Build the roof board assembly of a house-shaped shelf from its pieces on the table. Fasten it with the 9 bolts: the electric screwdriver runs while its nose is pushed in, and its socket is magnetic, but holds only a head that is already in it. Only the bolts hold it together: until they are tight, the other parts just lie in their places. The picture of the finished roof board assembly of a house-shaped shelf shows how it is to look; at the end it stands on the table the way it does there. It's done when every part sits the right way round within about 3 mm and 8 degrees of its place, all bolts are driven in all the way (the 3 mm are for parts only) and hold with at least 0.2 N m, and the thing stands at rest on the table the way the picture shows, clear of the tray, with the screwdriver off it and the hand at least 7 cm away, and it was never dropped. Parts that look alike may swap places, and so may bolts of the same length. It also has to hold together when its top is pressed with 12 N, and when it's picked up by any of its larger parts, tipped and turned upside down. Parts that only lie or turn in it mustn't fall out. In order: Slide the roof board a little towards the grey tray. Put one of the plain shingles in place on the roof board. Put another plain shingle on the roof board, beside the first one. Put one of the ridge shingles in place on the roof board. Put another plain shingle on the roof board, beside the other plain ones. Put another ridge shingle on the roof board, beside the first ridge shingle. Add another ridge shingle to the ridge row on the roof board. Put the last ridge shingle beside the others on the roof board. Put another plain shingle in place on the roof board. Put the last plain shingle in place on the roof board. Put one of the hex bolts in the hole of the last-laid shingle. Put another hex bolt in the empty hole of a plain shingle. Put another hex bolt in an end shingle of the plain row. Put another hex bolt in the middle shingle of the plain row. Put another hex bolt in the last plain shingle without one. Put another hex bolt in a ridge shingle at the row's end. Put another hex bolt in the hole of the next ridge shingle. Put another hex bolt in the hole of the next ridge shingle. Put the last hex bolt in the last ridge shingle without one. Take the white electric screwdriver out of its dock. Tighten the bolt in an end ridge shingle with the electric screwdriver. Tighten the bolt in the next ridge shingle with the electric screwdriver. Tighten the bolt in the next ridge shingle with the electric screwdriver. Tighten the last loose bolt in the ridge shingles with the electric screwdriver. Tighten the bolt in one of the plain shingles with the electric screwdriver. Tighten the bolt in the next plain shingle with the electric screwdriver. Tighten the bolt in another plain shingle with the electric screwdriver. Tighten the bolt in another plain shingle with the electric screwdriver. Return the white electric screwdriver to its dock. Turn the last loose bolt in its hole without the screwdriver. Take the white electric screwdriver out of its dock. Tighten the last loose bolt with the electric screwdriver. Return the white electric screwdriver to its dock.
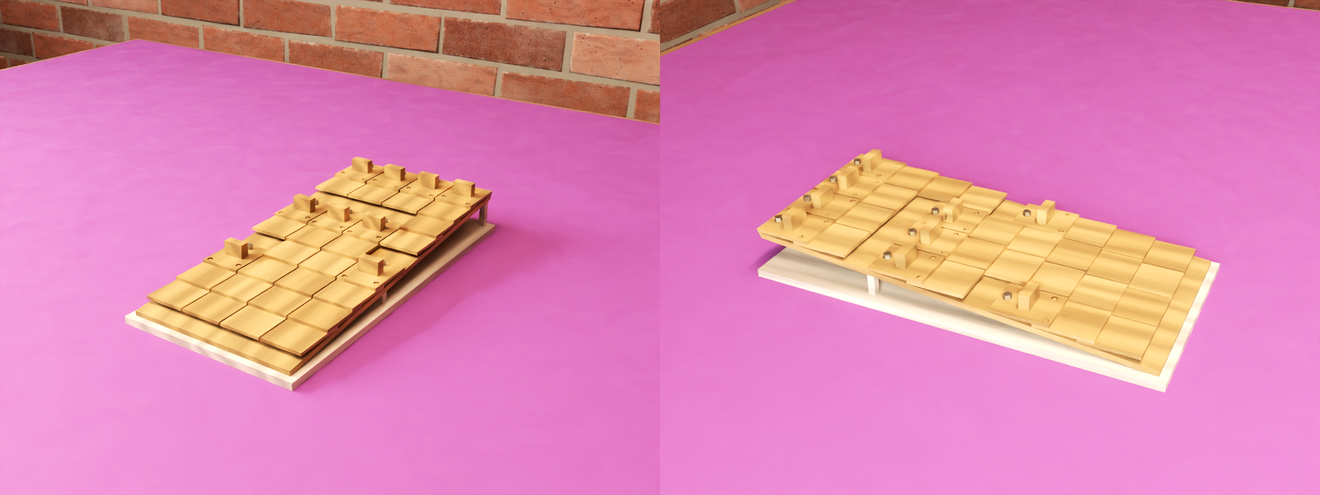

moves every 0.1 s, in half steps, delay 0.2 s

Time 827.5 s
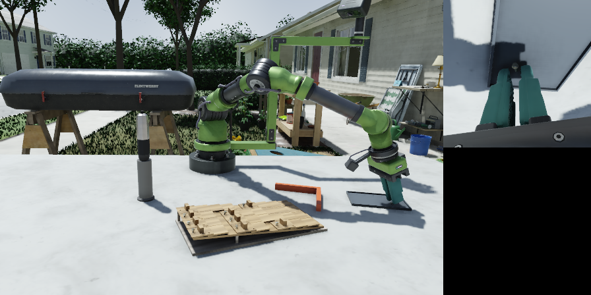C514 R618586461541591508480500598012e525506479

R499494502510498456500
R497494500509500464500
R498500499505500475500
R498506499503500487500
R498508499502500494500
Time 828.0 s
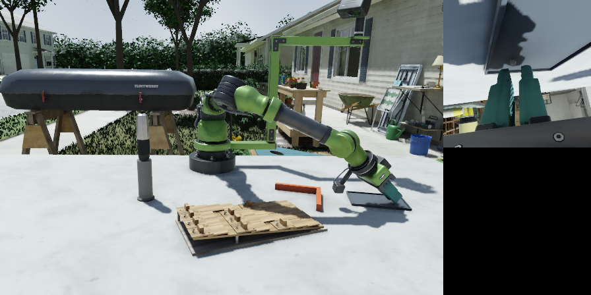C514 R618584461574565516479500598012e504518468

hold
hold
R500500500
hold
hold
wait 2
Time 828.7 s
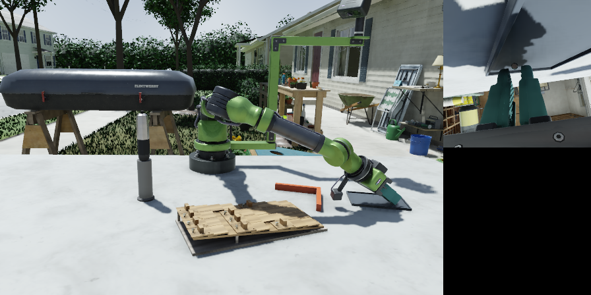C514 R618585461578560517479500598012e501523466

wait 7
R503504500
R506506499
R503506500
R500504500
hold
R500502500500498500495
hold
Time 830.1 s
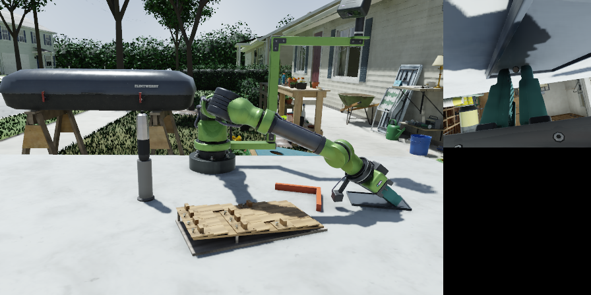C514 R618586461578560517479500598012e502524466

R500502500500500500500
hold
hold
hold
hold
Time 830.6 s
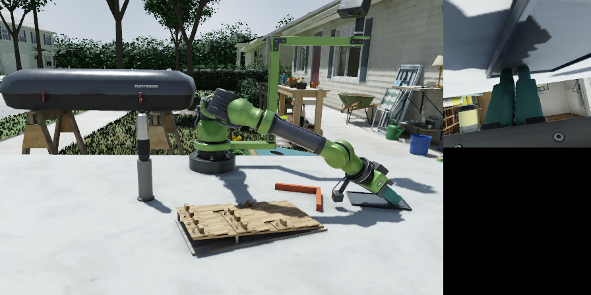C514 R618586461578560517478500598007e502525466

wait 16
R500500500
R500488500
R500468500
R498440499
R491424498499504502500
R464428497499520507500
R432444498499536514500
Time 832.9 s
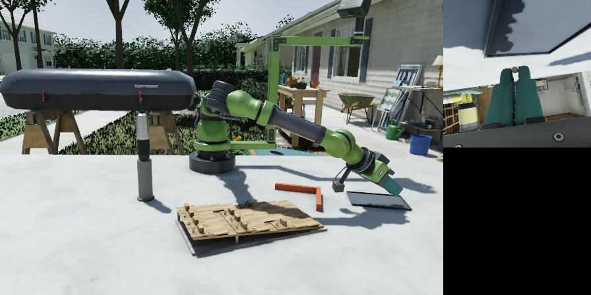C514 R618580461578560517478500598006e501520467

R406468498500548518500
R394486497502552520500
R393494492504554521500
R392494490504554521500
R392492490506554521500
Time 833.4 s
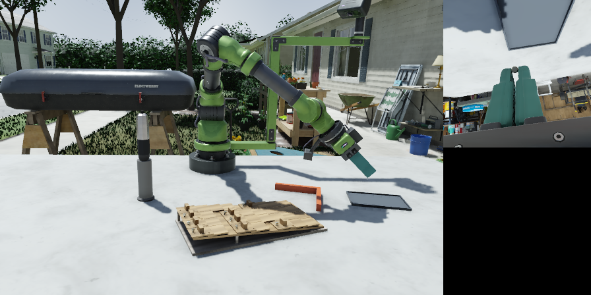C514 R596567460569571488517500599006e495485483

R392492490509554520500
R392492490512554517500
R391492488515554517500
R389496487516556518500
R390498486517558517500
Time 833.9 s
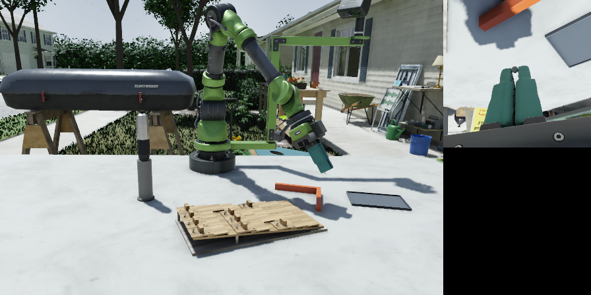C514 R566565457543583465563499578006e498465512

R393498482520560514500
R397500478521560512500
R399502475522558511500
R403502473522558508500
R406502473522560505500
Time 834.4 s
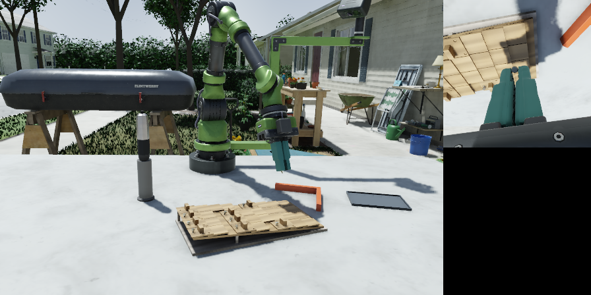C514 R538564452513593466594499533006e498461523

R410504471523560503500
R414506466524558499500e485514455
R414506463522558495500
R415504462521560494500
R417504463521558494500
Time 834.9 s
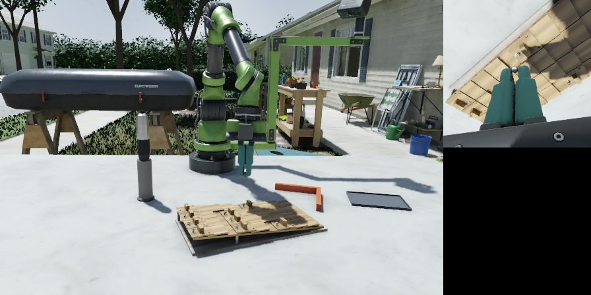C514 R513565444497599485597499478006e496463515

R419506463519558490500
R421508461517560485500
R422510462515560484500
R424514464515558484500
R431518467511552483500
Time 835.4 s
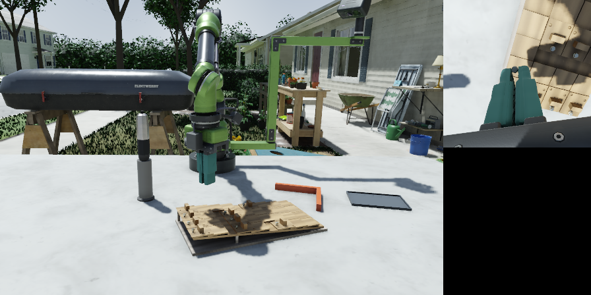C514 R490566434505600504570500429006e490470501

R442522473507544485500
R464530484504528493500
R485536493503512497500
R495528496
R498516499
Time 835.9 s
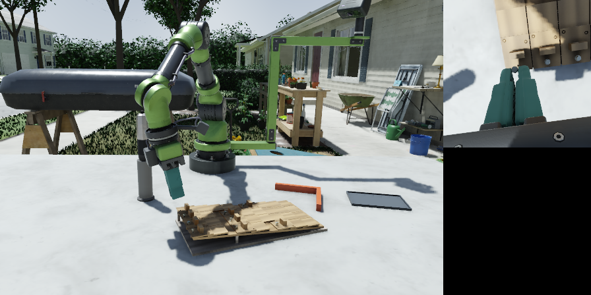C514 R476573427519598508538500408006e481480490

R500508500
R500506500
hold
hold
R500500500
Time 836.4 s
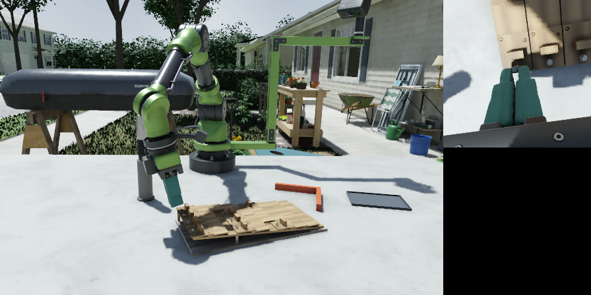C514 R475576427519598508538501407006e480482488

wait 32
R500502500
R500506500
R502510501
R500510500
R500510497
R498508499
R498506499
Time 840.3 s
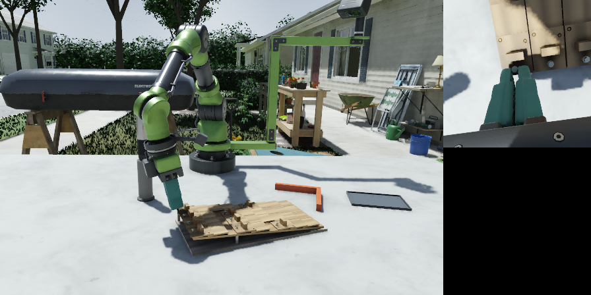C514 R476578427519598508538500407006e480482487

R498506499
hold
R500502500
hold
hold
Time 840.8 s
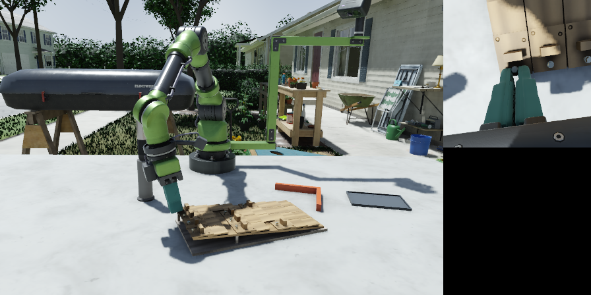C514 R475580426519598508538500407006e480483486

hold
hold
hold
hold
hold
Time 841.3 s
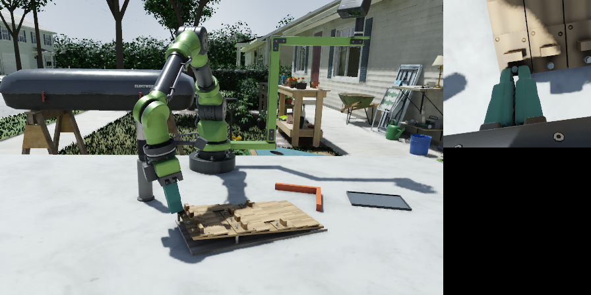C514 R475580426519598508538500407006e480483486

hold
hold
hold
hold
hold
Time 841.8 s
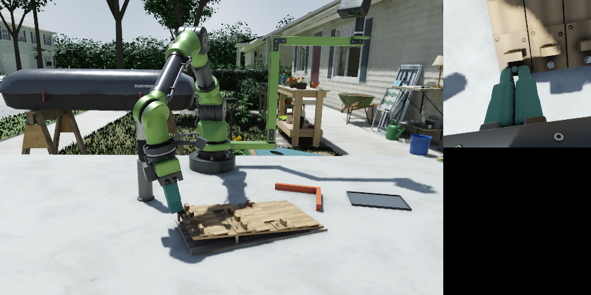C514 R475580426519598508538500407006e480483486

hold
hold
hold
hold
hold
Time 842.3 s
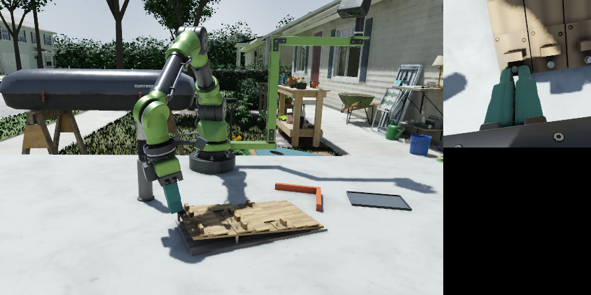C514 R475580426519598508538500407006e480483486

hold
hold
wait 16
R499502502
R497504500498500499506
R498502499
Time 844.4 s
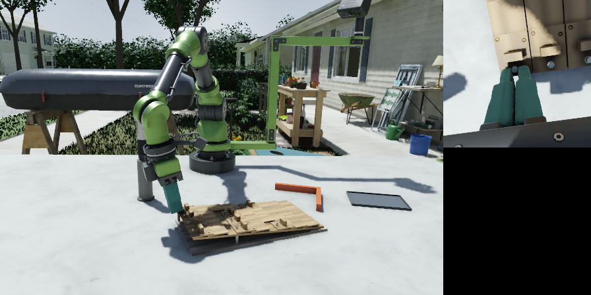C514 R475580426519598508538500407006e480483486

R500502500
hold
hold
hold
hold
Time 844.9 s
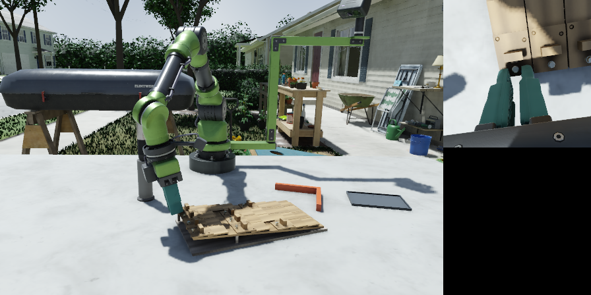C514 R475580427519598508538500407012e479483487

hold
hold
hold
hold
hold
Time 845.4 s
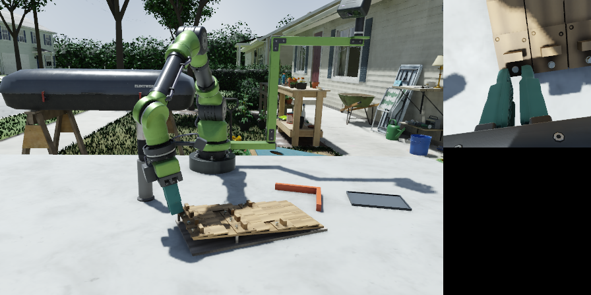C514 R475580427519598508538500407012e479483487

hold
hold
hold
hold
hold
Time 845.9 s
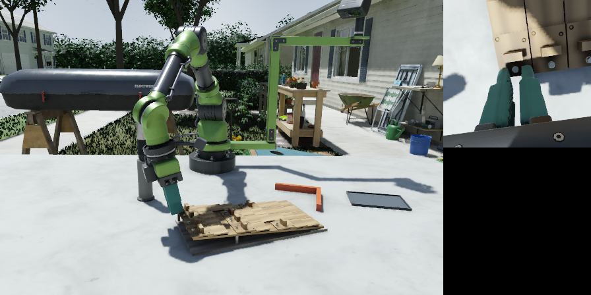C514 R475580427519598508538500407012e479483487

hold
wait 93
R498492499
R498478499
R494458498500502500540
R484436500503504497540
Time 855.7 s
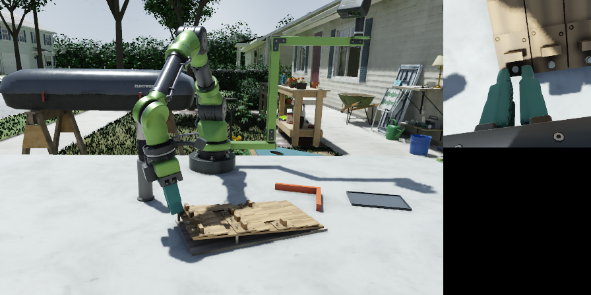C514 R475580426519598508538500407012e479483487

R466426503505508491540
R444430509507516482540
R426436515507520475540
R418442521508522471536
R419442530507524469500
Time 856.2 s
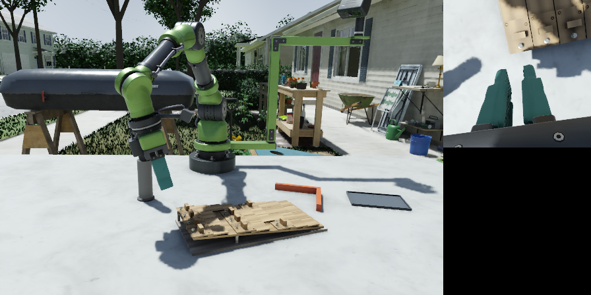C514 R468564427527596509531500405024e476480491

R422442539506524471500
R427446549504524470500
R432456561504524470500
R441466573503522471500
R453472586500520472500
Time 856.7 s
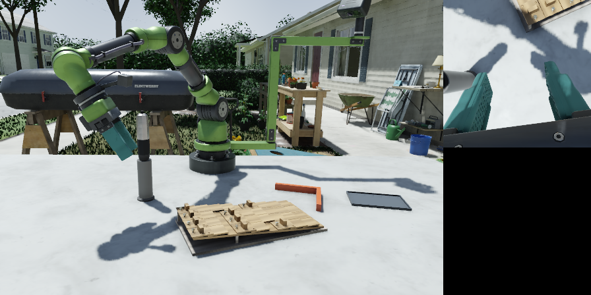C514 R447548436553584505509500400060e460483495

R461474595499520473500
R464476595500520474500
R480490584499518476500e489484542
R512514564498514480500
R534530538499508489500e522484505
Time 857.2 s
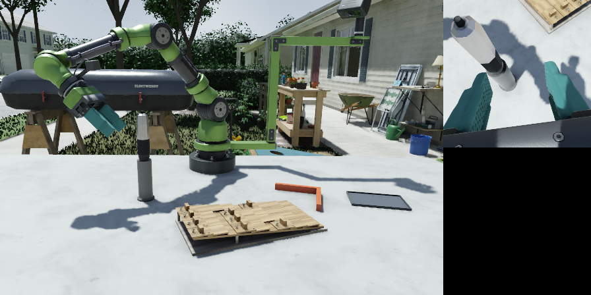C514 R434540459573568492489500401060e451478509

R533528514501504496500
R523518501
R511510499
hold
hold
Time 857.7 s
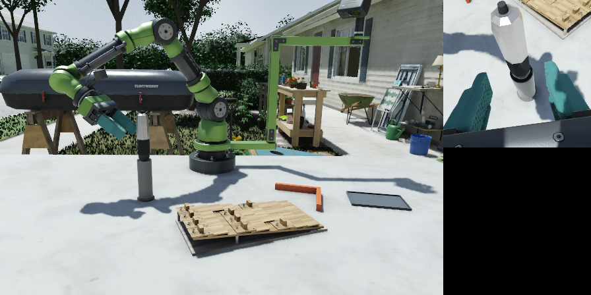C514 R439545468578560485481500402060e454475512

hold
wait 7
R504504498
R517514495500502500500
R529524493
R532528492500502500500
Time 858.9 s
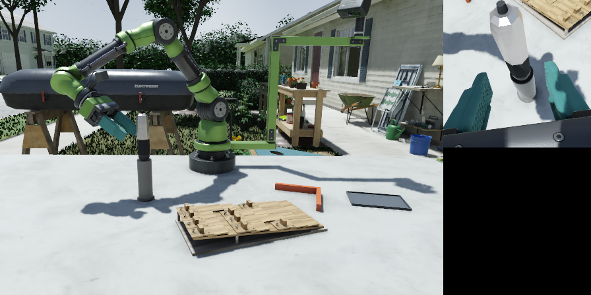C514 R440546468578560485481500402060e454475512

R529526493
R526522493
R522516495
hold
R503502500
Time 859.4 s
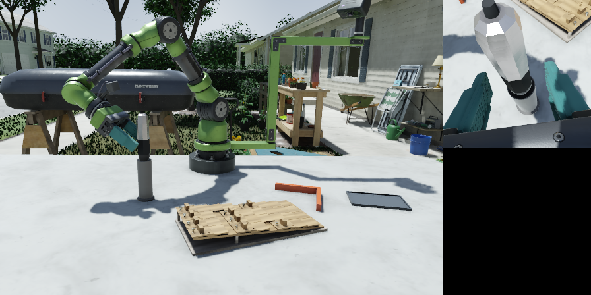C514 R448552466578560484480500402060e457474510

R500500500500500500460
R500500500500500500460
R500500500500500500460
R500500500500500500460
R500500500500500500460
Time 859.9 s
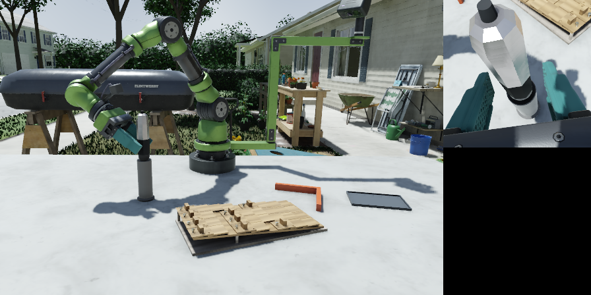C514 R449553466578560484480500402048e458474509

hold
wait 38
R500496500
R498478499
R500454497
R500426497
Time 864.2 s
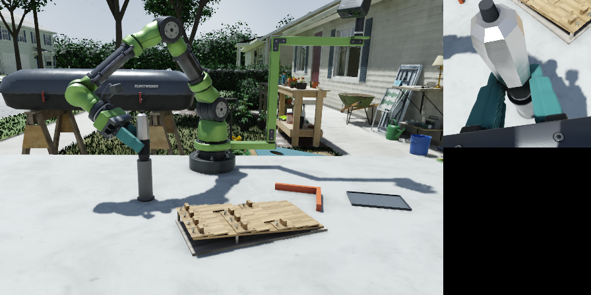C514 R449553466578560484480500402030e458474509

R500406497
R497398497498500499500
R495396496
R502396494
R513404487
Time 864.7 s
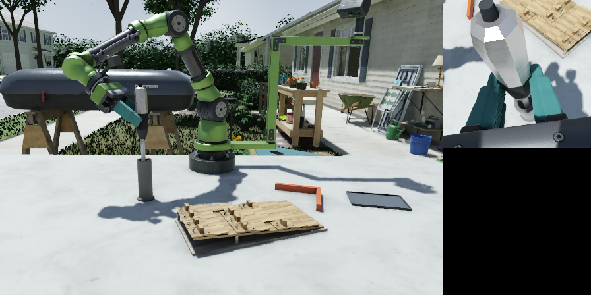C514 R449533465578561484480500402030e463469516

R535440467
R557480443
R567506428
R563514423
R559522422
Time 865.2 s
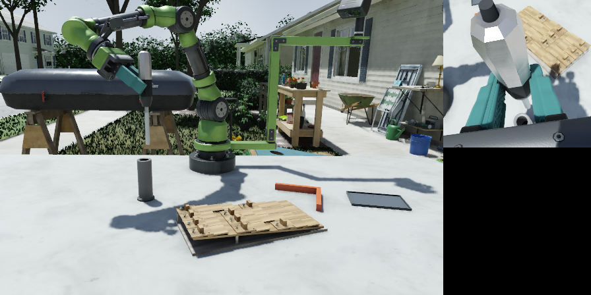C514 R455514458578560484480500402030e468466518

R558530423
R558538426
R554542431
R545550441
R534556455
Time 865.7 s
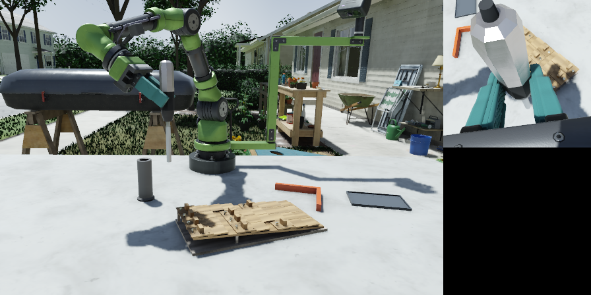C514 R472521438578560484480500402030e472469508

R521560471
R511558480
R503546490
R500532497
R498516499
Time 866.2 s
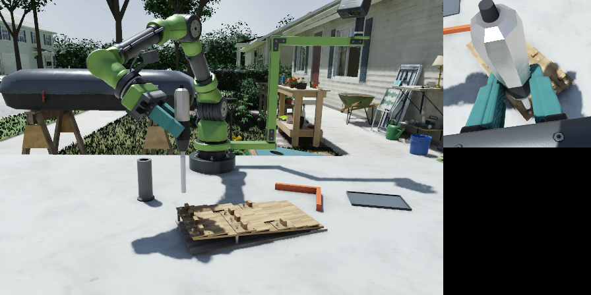C514 R481536427578560484480500402030e473474499

hold
hold
hold
hold
hold
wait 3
